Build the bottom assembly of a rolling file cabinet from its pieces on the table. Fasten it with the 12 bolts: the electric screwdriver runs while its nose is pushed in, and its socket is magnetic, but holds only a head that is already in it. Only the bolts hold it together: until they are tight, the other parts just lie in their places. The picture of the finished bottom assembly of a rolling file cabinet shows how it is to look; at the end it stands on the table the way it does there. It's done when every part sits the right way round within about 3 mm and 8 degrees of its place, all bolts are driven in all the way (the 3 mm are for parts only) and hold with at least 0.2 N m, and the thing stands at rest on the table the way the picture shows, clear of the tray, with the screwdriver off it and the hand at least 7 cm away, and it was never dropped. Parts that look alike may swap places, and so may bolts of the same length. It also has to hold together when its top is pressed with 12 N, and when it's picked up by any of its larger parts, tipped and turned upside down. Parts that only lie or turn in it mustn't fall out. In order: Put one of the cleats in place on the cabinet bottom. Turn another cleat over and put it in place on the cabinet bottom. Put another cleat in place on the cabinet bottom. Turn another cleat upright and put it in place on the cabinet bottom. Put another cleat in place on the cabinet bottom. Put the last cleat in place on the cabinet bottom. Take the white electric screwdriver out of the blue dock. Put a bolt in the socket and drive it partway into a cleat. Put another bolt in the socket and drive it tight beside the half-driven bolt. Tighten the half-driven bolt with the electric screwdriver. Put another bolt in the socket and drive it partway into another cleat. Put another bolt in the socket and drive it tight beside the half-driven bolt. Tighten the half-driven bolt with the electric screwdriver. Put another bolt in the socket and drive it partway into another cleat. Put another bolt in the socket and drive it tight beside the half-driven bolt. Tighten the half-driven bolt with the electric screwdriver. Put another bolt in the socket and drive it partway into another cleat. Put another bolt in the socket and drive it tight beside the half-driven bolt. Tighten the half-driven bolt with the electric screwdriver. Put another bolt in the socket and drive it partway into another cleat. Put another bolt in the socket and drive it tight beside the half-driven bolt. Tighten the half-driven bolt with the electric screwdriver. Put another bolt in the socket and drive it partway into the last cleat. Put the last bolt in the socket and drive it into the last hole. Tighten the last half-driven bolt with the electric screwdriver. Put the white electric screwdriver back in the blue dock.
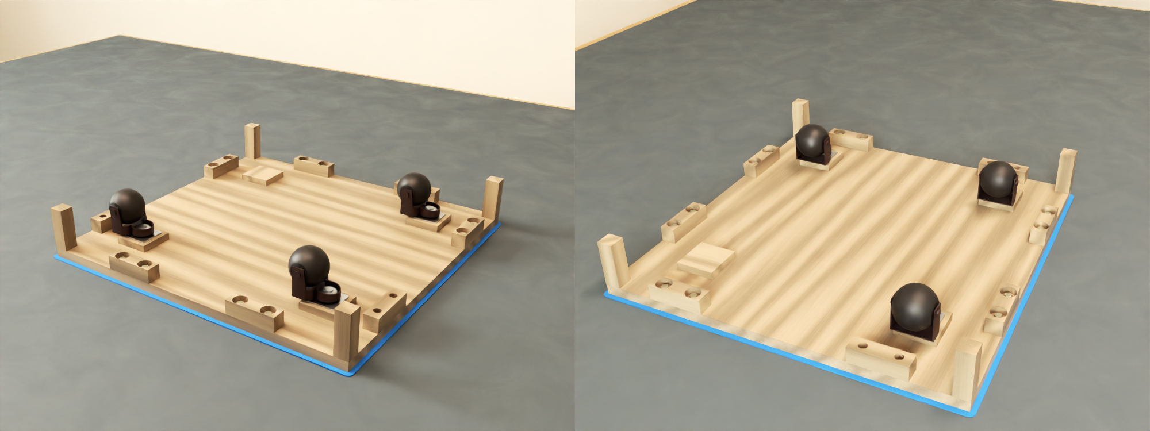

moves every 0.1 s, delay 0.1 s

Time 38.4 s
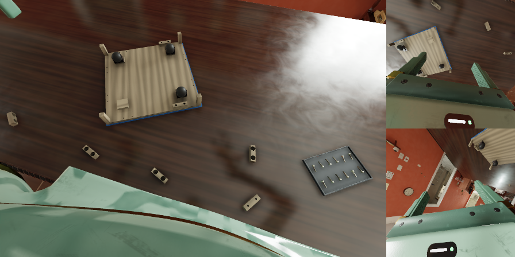C564 R531521342462549578444555438110e611498257 L409537329500600500404500529110e379478263

R535552456463526505500e508505492
R531545453466524502500e507505493
R528537451469521500500e506504493
R525532452471519499500e506506494
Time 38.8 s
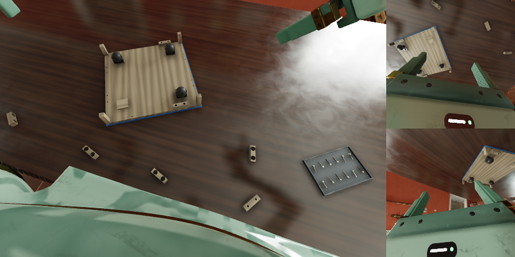C564 R546543325481582553417516446110e615501253 L409537329500600500404500529110e379478263

R521524455475516498500e505504495
R518519457478513497500e504504496 Le500501500
R515513462481511496500e503502496
R513511468484509496500e502504497
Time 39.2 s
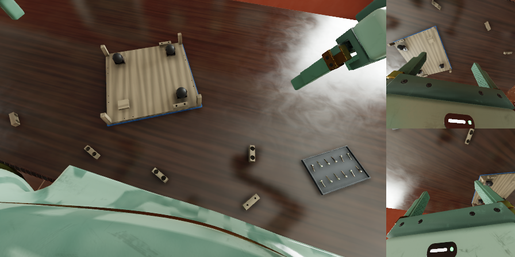C564 R555555306492597524407501464110e618504250 L409538329500600500404500529110e379478264

R510505474487507496500 Le501500499
R508505478489505497500e502502499
R506500484493504498500
R504503489495503499500
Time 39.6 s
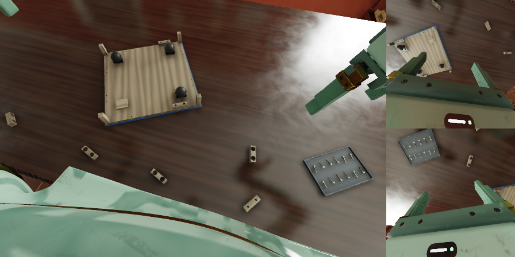C564 R560558294498600505403500475110e619505248 L409538329500600500404500529110e379478263

hold
R501500499499500499500
hold
hold
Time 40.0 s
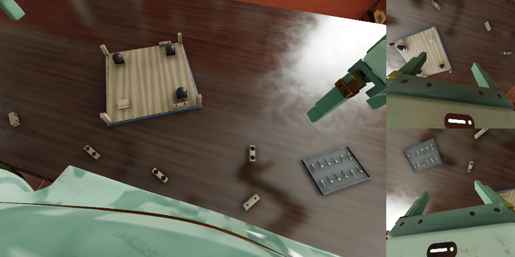C564 R561559292500600500403500477110e619505248 L409539329500600500404500529110e379478263

hold
hold
hold
hold
